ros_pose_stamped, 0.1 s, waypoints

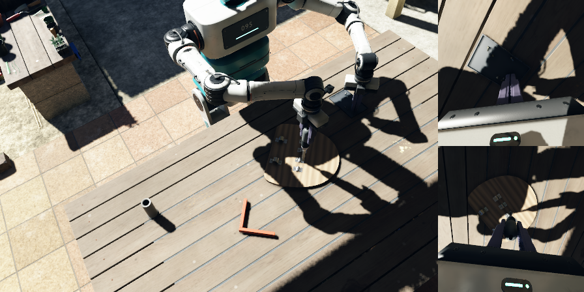R 533 -5 179, -1 0 -100, 100 -1 -1, 31. L 446 344 21, 2 -2 -100, 74 68 0, 2. Base. Camera 1113 -584 1287, -54 21 -81, 51 85 -12
right_pose: {position: {x: 0.5334, y: -0.0051, z: 0.1786}, orientation: {x: -0.710, y: -0.704, z: 0.001, w: 0.003}}
right_gripper: {position: 0.0314}
left_pose: {position: {x: 0.4464, y: 0.3443, z: 0.0205}, orientation: {x: 0.402, y: 0.916, z: -0.006, w: 0.015}}
left_gripper: {position: 0.0018}
base: {forward: 0.0000, left: 0.0000, turn_left: 0.000}

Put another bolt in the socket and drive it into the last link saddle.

right_pose: {position: {x: 0.5333, y: -0.0051, z: 0.1752}, orientation: {x: -0.710, y: -0.704, z: -0.001, w: 0.003}}
right_gripper: {position: 0.0218}
left_pose: {position: {x: 0.4483, y: 0.3434, z: 0.0363}, orientation: {x: 0.401, y: 0.916, z: -0.009, w: 0.016}}
left_gripper: {position: 0.0000}
base: {forward: -0.0002, left: 0.0001, turn_left: 0.000}
